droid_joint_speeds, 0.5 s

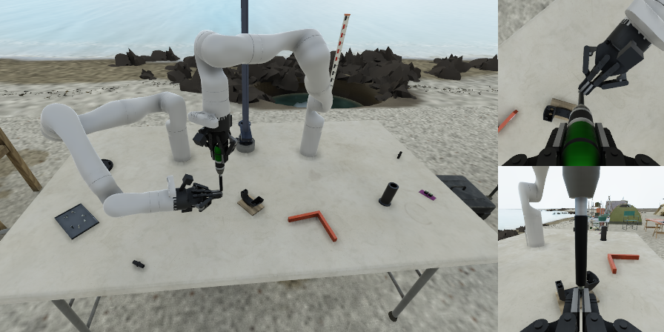R joints -42 80 -51 93 -22 62 130, 463 -148 120, -25 95 -16, 97 26 0, 3. L joints 33 50 -48 44 34 96 150, 457 -124 291, 0 0 -100, -58 -82 0, 30. Camera 1085 -98 741, -78 9 -62, 9 100 2

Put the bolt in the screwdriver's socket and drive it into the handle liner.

[0.00, 0.00, 0.00, 0.00, 0.00, 0.00, 0.00, 0.97, -0.02, 0.01, 0.00, 0.07, 0.00, -0.07, -0.02, 0.76]
